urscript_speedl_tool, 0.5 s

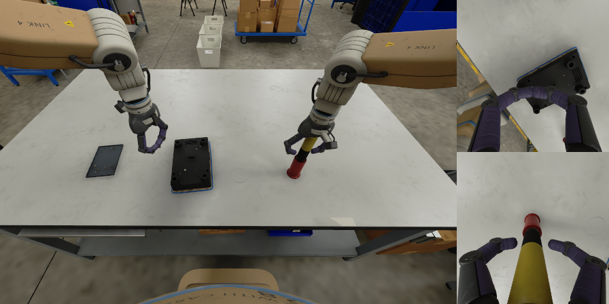R 236 457 373, -1 100 1, -100 -1 -9, 47, tips 0 -32 130, 0 31 131. L -212 422 369, 0 100 0, 37 0 93, 0, tips 0 6 129, 0 -6 130. Base. Head 0 50. Camera 572, 0 77 64, 100 0 0

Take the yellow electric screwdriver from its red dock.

speedl(in_tool([0.000, 0.000, 0.003, 0.01, 0.01, 0.00]), a=5) # right
rq_move(173) # right
set_thumb([0.000, 0.006, 0.001]) # right
set_index([0.000, -0.010, 0.000]) # right
speedl(in_tool([-0.001, 0.000, 0.000, 0.00, 0.00, 0.00]), a=5) # left
rq_move(254) # left
set_thumb([0.000, 0.000, 0.000]) # left
set_index([0.000, 0.000, 0.000]) # left
set_base([0.000, 0.000, 0.000])
set_head([0.00, 0.00])
